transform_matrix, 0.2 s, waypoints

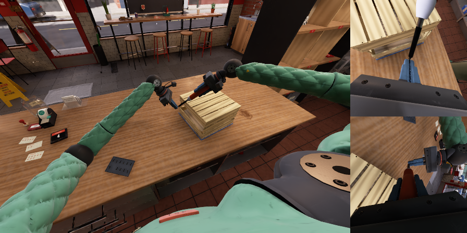R 647 -377 1093, 30 64 -71, 30 64 71, 31. L 701 -258 977, -26 -53 -81, -90 43 0, 2. Base. Head -21 46. Camera 138 -37 1523, 64 -25 -73, -36 -93 0
right matrix: -0.906 0.299 0.299 0.647 0.423 0.642 0.640 -0.377 0.000 0.706 -0.708 1.093; gripper: 0.031
left matrix: -0.350 -0.901 -0.256 0.701 -0.732 0.433 -0.525 -0.258 0.584 0.004 -0.812 0.977; gripper: 0.002
base: 0.000 0.000 0.000
head: -0.371 0.802

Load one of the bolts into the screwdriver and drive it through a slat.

right matrix: -0.907 0.298 0.296 0.647 0.420 0.648 0.635 -0.376 -0.003 0.701 -0.714 1.094; gripper: 0.021
left matrix: -0.356 -0.900 -0.252 0.699 -0.734 0.436 -0.520 -0.264 0.578 0.000 -0.816 0.983; gripper: 0.000
